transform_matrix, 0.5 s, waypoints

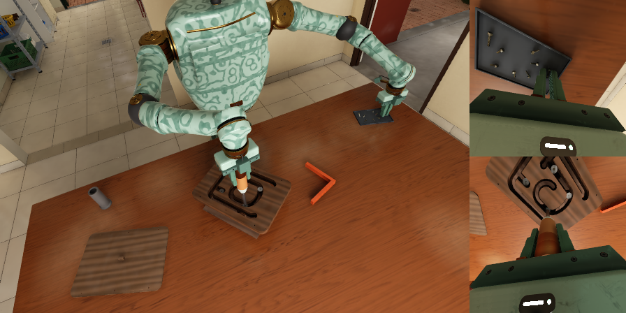R 584 -150 236, 1 0 -100, -11 99 0, 34. L 383 627 15, 0 1 -100, 9 100 1, 9. Base. Camera 1014 -264 840, -64 16 -75, 36 92 -11
right matrix: -0.994 -0.108 0.005 0.584 -0.108 0.994 0.001 -0.150 -0.005 0.000 -1.000 0.236; gripper: 0.034
left matrix: -0.996 0.093 0.001 0.383 0.093 0.996 0.009 0.627 0.000 0.009 -1.000 0.015; gripper: 0.009
base: 0.000 0.000 0.000

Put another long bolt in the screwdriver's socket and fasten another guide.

right matrix: -0.994 -0.107 0.003 0.585 -0.107 0.994 0.004 -0.150 -0.003 0.003 -1.000 0.231; gripper: 0.024
left matrix: -0.996 0.093 0.000 0.383 0.093 0.996 0.009 0.626 0.000 0.009 -1.000 0.014
